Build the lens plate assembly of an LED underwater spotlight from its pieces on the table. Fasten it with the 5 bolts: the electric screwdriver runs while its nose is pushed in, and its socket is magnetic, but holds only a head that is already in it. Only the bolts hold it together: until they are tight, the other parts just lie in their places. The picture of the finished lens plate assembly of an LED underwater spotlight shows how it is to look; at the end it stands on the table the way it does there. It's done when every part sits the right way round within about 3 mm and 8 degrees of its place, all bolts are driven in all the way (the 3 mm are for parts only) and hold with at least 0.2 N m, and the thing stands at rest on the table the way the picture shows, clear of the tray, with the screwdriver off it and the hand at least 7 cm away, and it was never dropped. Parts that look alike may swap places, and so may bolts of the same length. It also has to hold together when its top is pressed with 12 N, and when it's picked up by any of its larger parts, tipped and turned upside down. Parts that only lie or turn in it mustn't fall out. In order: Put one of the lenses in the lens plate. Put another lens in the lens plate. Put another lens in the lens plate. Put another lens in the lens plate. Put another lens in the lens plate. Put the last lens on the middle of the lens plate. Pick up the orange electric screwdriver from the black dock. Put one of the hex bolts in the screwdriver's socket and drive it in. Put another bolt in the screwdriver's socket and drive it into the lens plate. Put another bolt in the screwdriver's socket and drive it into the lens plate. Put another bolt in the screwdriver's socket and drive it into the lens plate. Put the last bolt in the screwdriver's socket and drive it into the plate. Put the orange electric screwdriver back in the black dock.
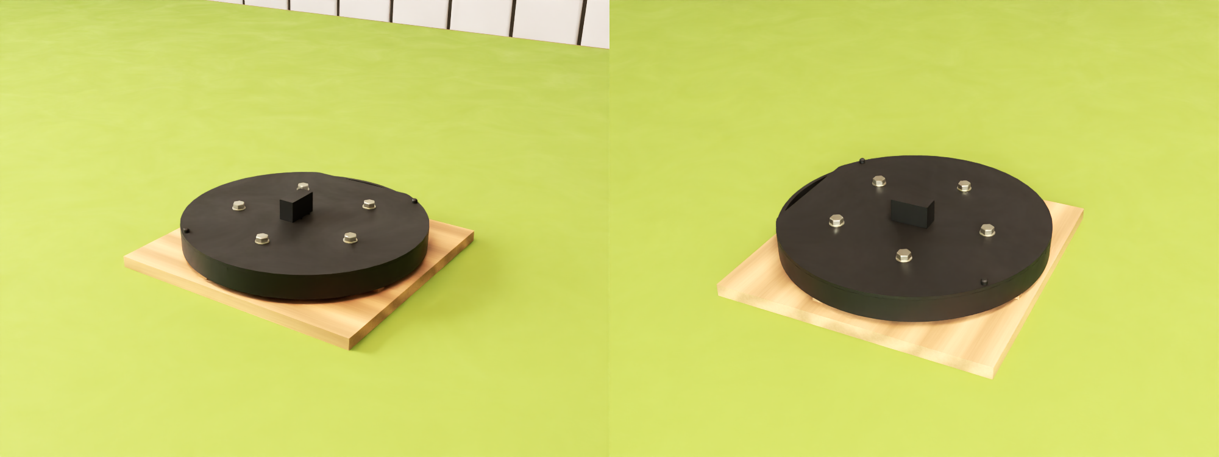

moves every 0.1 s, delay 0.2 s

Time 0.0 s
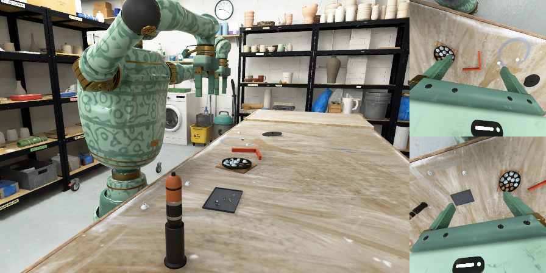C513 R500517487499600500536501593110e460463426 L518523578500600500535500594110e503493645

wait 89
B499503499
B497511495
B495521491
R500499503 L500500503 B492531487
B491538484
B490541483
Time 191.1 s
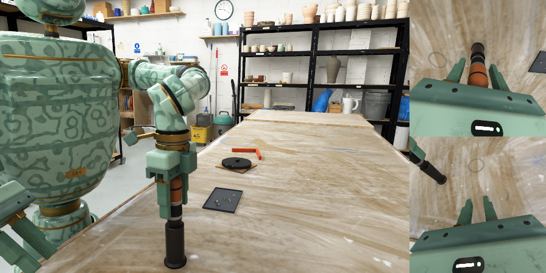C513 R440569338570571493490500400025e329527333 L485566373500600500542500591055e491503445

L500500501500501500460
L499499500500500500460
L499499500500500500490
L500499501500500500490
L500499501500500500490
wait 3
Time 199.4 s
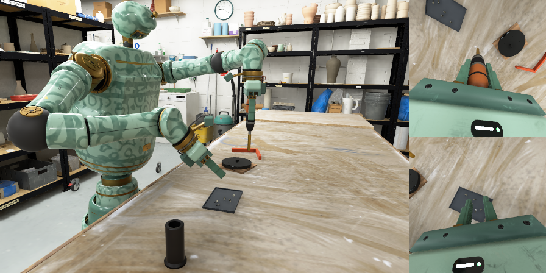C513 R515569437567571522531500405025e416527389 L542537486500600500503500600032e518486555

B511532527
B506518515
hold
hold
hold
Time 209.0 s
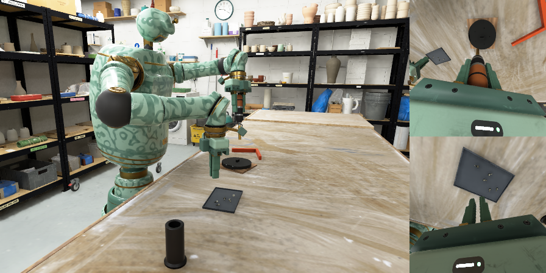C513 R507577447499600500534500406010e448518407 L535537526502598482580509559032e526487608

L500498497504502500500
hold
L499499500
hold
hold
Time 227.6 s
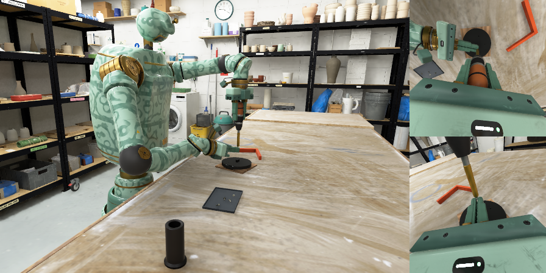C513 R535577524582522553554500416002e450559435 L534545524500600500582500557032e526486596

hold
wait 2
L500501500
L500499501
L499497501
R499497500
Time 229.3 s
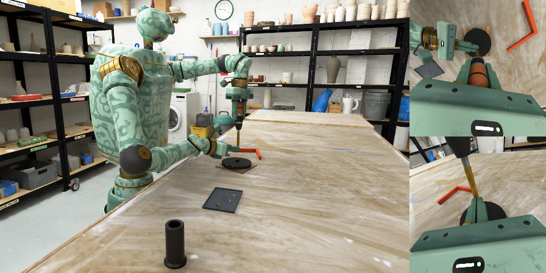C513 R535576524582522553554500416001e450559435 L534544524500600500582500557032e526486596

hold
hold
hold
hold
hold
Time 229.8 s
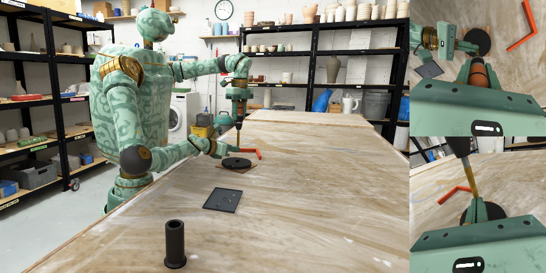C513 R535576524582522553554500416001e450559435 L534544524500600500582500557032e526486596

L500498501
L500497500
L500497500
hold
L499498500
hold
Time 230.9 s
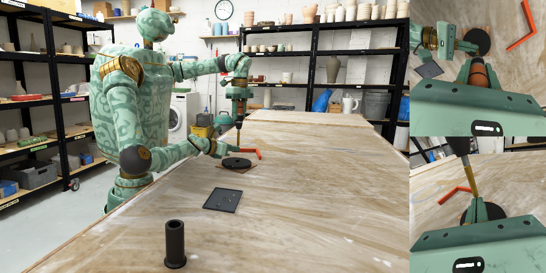C513 R535576524582521553554500416001e450559435 L535544524500600500582500557032e526485596

hold
hold
hold
L500496500
L500494500
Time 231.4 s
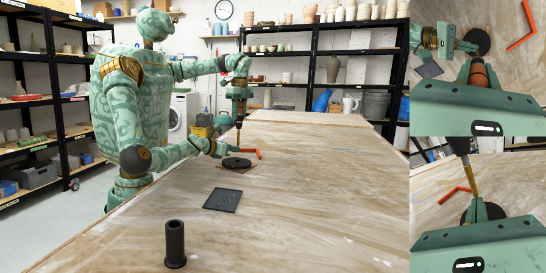C513 R535576524582521553554500416001e450559435 L535544524500600500582500557032e526485596

L499494500
R499499500501500499500
R500499501503500496500
R500499501506500492500
R500498501506500490500
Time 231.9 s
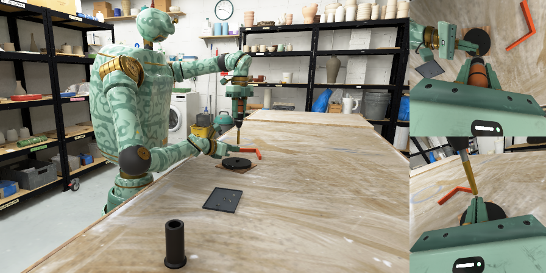C513 R535576524582520553554500416002e449560435 L535542524500600500582500557032e526484596

R500498500506500490500
R500499500
hold
hold
hold
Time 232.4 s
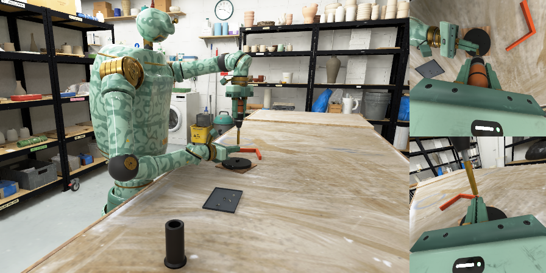C513 R535575524584504554554500416002e438568443 L534542524500600500582500557032e526484596

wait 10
L499501501
L499502501
L499503500
L499504500
L499505500
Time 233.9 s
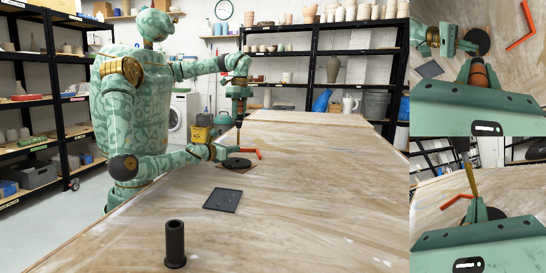C513 R536576524584504554554500416002e438568443 L534543524500600500582500557032e526485596

R499498501500500499500 L500505501
L500505501
L500505501
hold
L500504500
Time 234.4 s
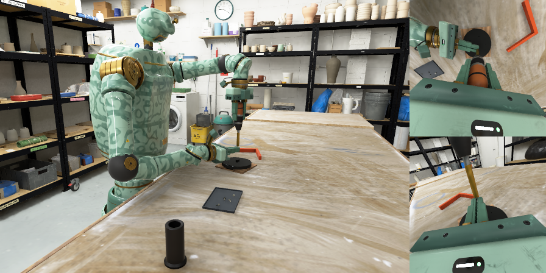C513 R535576524584505554554500416002e438568443 L534545524499600500582501557032e526486596

hold
hold
L500502501
L500501501
L500499501
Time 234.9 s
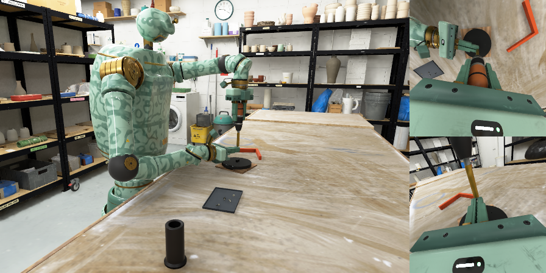C513 R535576524584505554554500416002e438568443 L534546524499600500582500557032e526486596

L499498501
hold
L500501500
L500501500
hold
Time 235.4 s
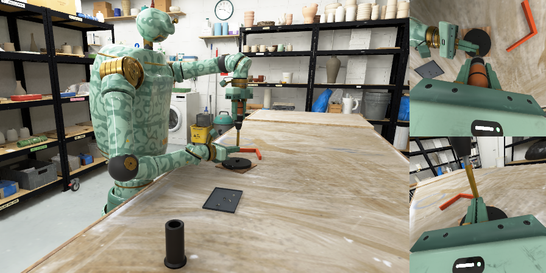C513 R535576524584504554554500416002e438568443 L534544524500600500582500557032e526486596

hold
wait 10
L500500501
L500499501
L500498500
L500497500
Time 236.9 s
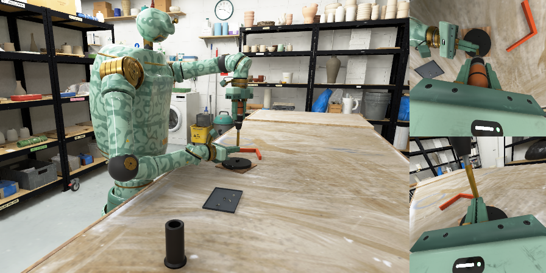C513 R535576524584504554554500416002e438568443 L534544524499600500582501557032e526486596

hold
hold
hold
hold
hold
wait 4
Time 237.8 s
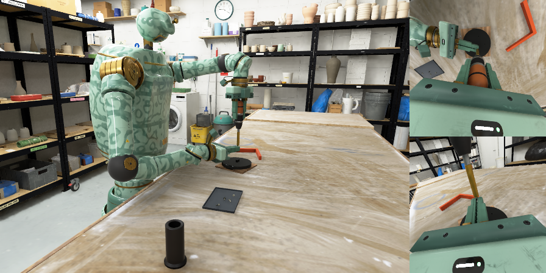C513 R535575524584504554554500416002e438568443 L534544524500600500582500557032e526485596

hold
L499498500
L499496500
L499495500
hold
R500499500499500502500 L500498500
R499499500496500506500
R498500500494500510500
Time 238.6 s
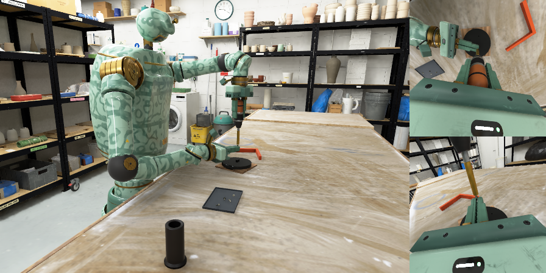C513 R535576524584504554554500416002e438568443 L534543524500600500582500557032e526484596

R498502499493500511500
R499502499494500508500
R499501500497500504500
hold
hold
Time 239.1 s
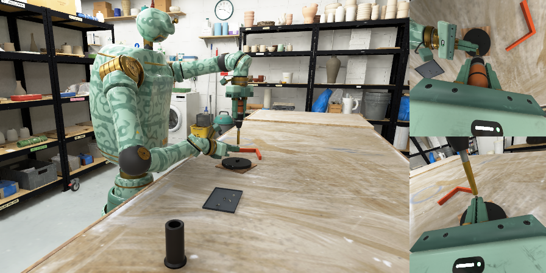C513 R535576524582521552554500416002e449560435 L534543524500600500582500557032e526484596

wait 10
L499500500
L498501500
L498503500
L499504501
L500505501
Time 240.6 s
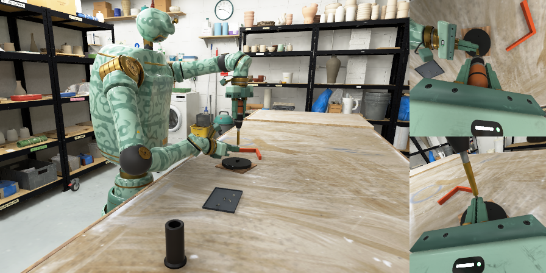C513 R535576524582522553554500416002e450559435 L534543524500600500582500557032e526485596

L500504501
L500505500
L499505500
hold
hold
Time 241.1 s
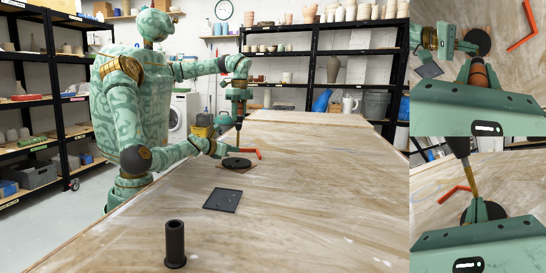C513 R535577524582523552554500416002e450559435 L534545524500600500582500557032e526486596

hold
hold
hold
L499500500
R500497500 L499498500
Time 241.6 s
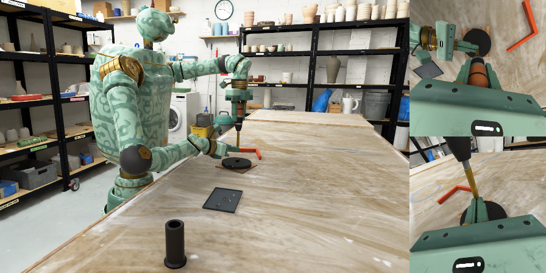C513 R535577524582522552554500416002e450559435 L534546524500600500582500557032e526486596

L499497500
L499498500
hold
hold
hold
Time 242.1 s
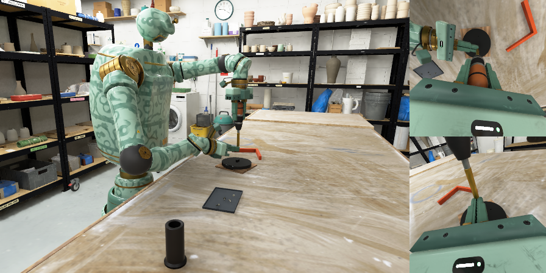C513 R535576524582522553554500416001e450559434 L534545524500600500582500557032e526486596

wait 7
R499499500500500500500
hold
hold
hold
hold
R500499500500500500515
R500499500500500500507
hold
hold
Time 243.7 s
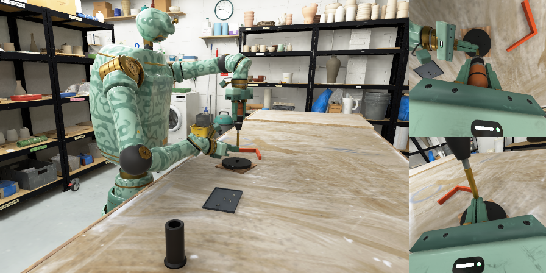C513 R535576524582522553554500416006e450559434 L534545524500600500582500557032e526486596

hold
R499500500
R499501500 L499498500
R499505500 L499497500
R500509501 L499496501
R501513500499500502500 L497496503
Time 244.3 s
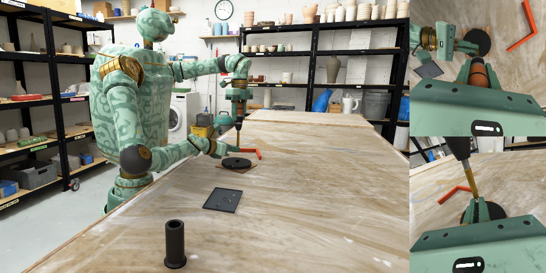C513 R535576524582522553554500416007e450559434 L534545524500600500582500557032e526486596

R501515500497500504493 L495497506
R501513499497500504500 L491498510
R501510499497500504500 L488500513
R501507500 L488503512
R500505500 L490507510
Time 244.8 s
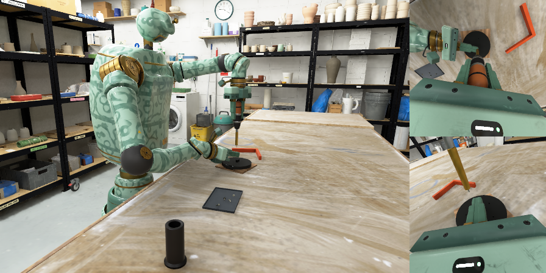C513 R536583524581527552554500416000e451559435 L532544526500600500582500557032e526485599

R499504500 L494512507
L497514504
R499502500 L499512501
L500508500
hold
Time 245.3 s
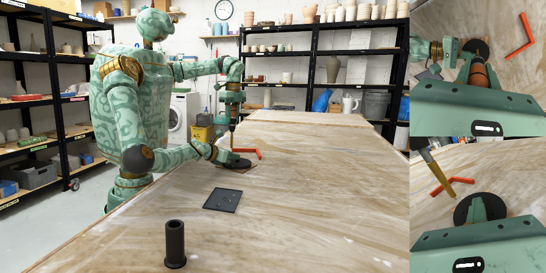C513 R536585524581529552554500416000e451559436 L528549531500600500582500557032e527487603

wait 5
L499499500
hold
hold
hold
hold
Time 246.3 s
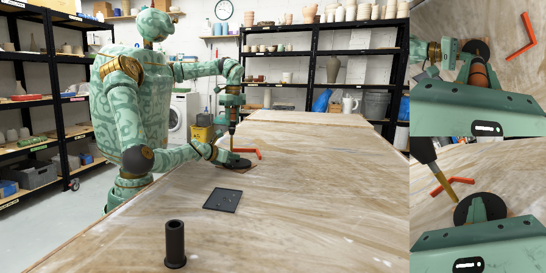C513 R536585524581529552554500416000e451559436 L528552531500600500582500557032e527489603

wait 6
L500500500
L500503500
L500507501
L500512500
L499514500
L499512500
L500508500
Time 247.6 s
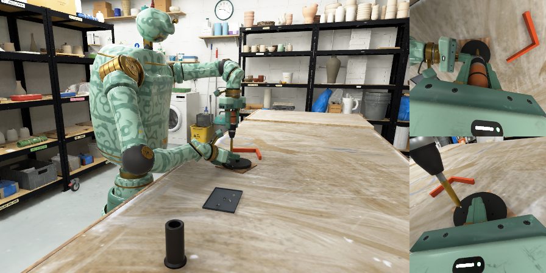C513 R536585524581529552554500416000e451559436 L528556531500600500582500557032e527491603

L501505500e500508500
L501502500
L500500501
L499500501
L498500500
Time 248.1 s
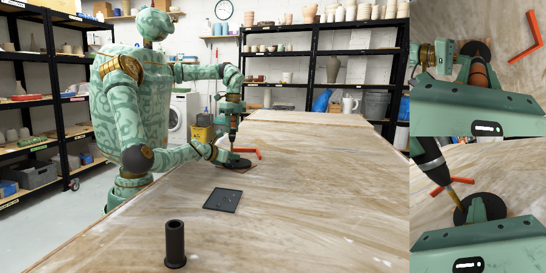C513 R536585524581529551554500416000e451559436 L529560531500600500582500557032e527495603

hold
L498500499
L499500498
L501499499
hold
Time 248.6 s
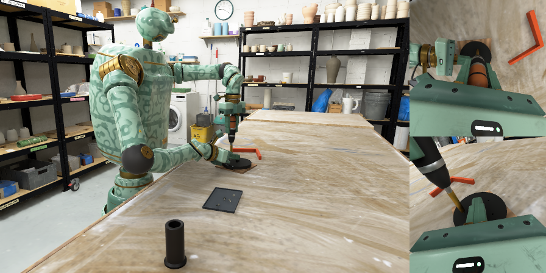C513 R536585524581529552554500416000e451559436 L528560531500600500582500557032e527495603

L501499501
hold
L499499501
hold
L499499500
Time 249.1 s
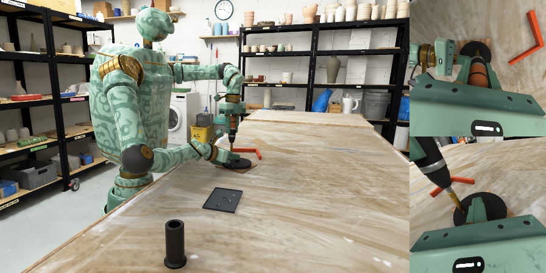C513 R536585524581529551554500416000e451559436 L528560531500600500582500557032e527496603

hold
hold
L500499499
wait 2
L500499500
hold
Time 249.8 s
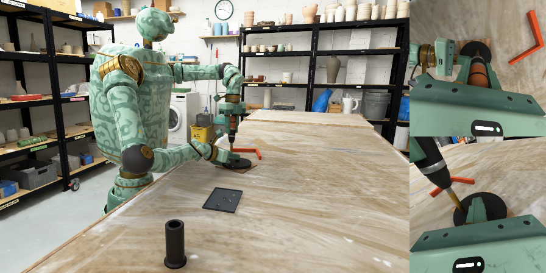C513 R536585524581529552554500416000e451559436 L528560531500600500582500557032e527495603

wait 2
L500500500
L500501500
L500502500
L500503500
L500504500
L500505500
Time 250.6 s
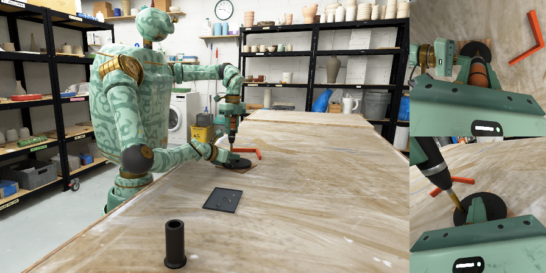C513 R536585524581529551554500416000e451559436 L528561531500600500582500557032e527496603

R500502500 L500505500
hold
L500504500
hold
L500504500
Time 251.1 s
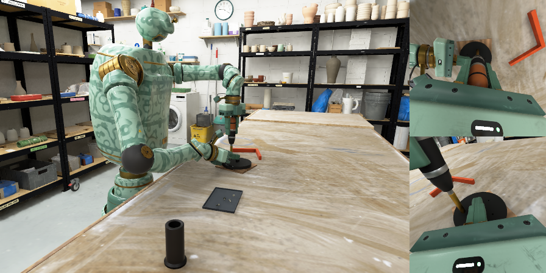C513 R536585524581529551554500416000e451559436 L528562531500600500582500557032e527496603

hold
L500504500
L500505500
hold
hold
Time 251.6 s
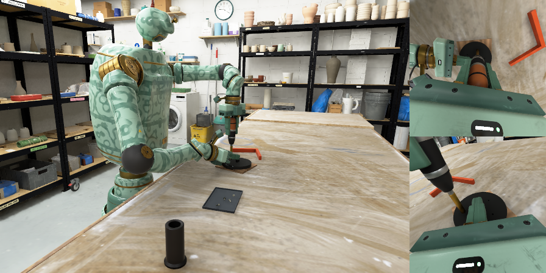C513 R536585524581529551554500416000e451559436 L528562531500600500582500557032e527497603

hold
hold
L500505500
hold
hold
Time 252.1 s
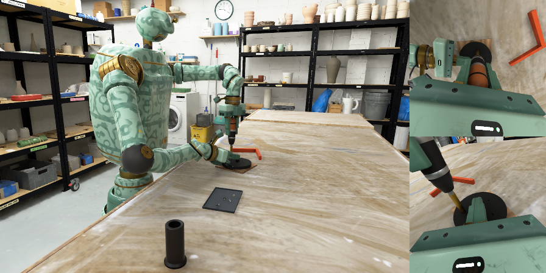C513 R536585524581529551554500416000e451559436 L528562531500600500582500557032e527497603

hold
hold
hold
hold
hold
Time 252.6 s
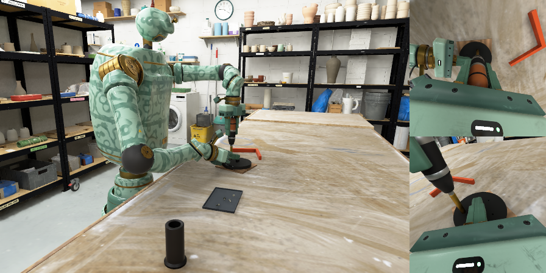C513 R536585524581529551554500416000e451559436 L528562531500600500582500557032e527497602

hold
hold
hold
hold
hold
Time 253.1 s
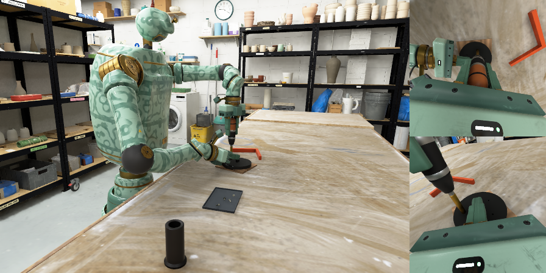C513 R536585524581529551554500416000e451559436 L528562531500600500582500557032e527497602

hold
hold
hold
hold
hold
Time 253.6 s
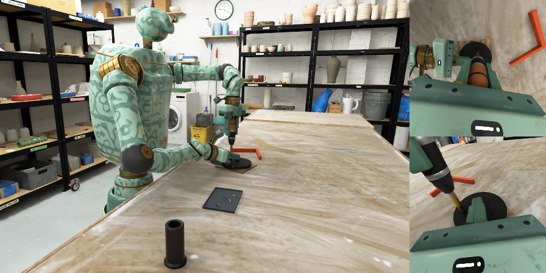C513 R536585524581529551554500416000e451559436 L528563531500600500582500558032e527497602

hold
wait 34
L500502500
L500500500
L500497500
L500494501
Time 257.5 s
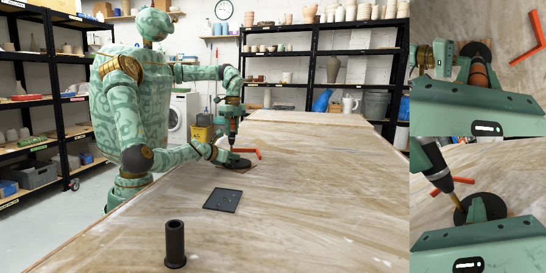C513 R536585524581529551554500416000e451559436 L528562531500600500582500557032e527497603

L500488501
R499500499 L500480500
R497497499 L500475499
R496494497500500501500 L501470497
R496490494502502503500 L504463494
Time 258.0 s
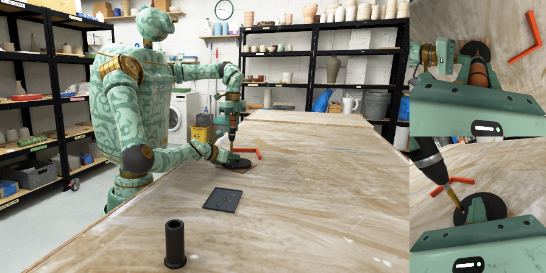C513 R536585524581529551554500416000e451559436 L528557531500600500582500557032e527493603

R496487491504505507500 L508461490
R499489487508511514500 L511466485
R502493483511516519500 L512475484
R504498480513520523500 L510485487
R505501476515522526500 L507491491
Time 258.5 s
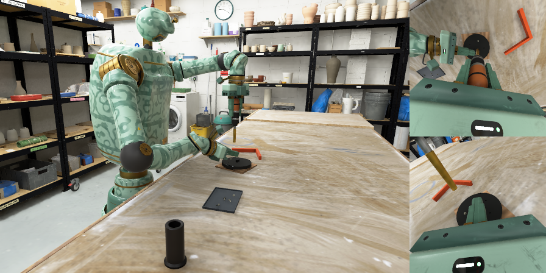C513 R534580519581535547546511412000e451556432 L532540527500600500582500557032e526482599

R504503472515524527500
R502504468515526527514 L501498499
R499505465514527526510
R497506462513528525500
R495506459512529525500
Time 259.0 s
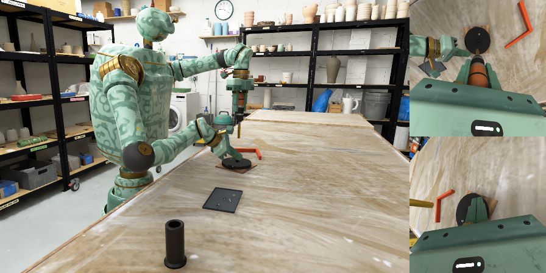C513 R536581506574562528495546411013e452557433 L535536522500600500582500557032e525480595

R493506456511530525500
R491505453510531525500
R490504452509531524500
R489504451507532524500
R487504451506533524500
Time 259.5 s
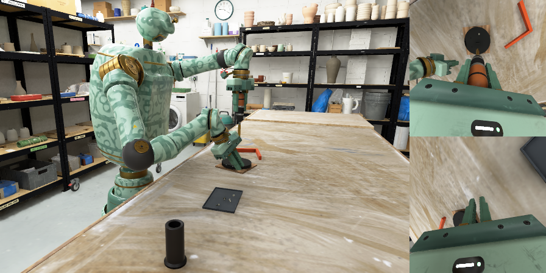C513 R533584484550586511432547443010e453554431 L535536522500600500582500557032e525480595

R487504455504533523500
R488504459502532521500
R490505466500527518500
R491506474500521514500
R494505484499513509500
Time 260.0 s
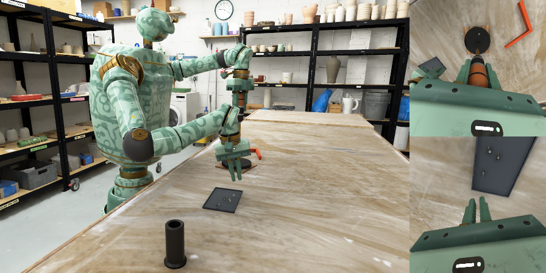C513 R526586460515599502401515498010e457545424 L535536522500600500582500557032e525480595

R497504492499507504500
R499502497
R499501499
R499500500500500500500
hold
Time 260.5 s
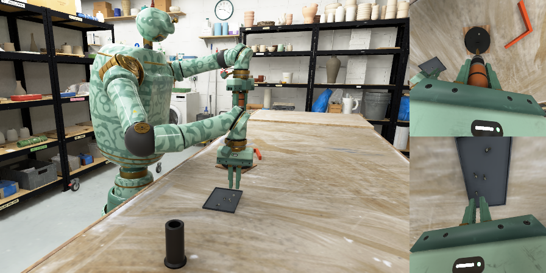C513 R524589452500600500402500520010e458541422 L535536522500600500582500557032e525480595

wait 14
R500502500
R500506500500501500500
R500509500500502500500
R500512501500502500500
R500510501
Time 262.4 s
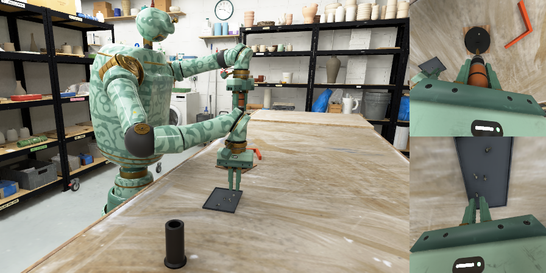C513 R524591452500600500402500521010e458542422 L535536522500600500582500557032e525480595

R500507500
R499504499
R499502499
R499502500
hold
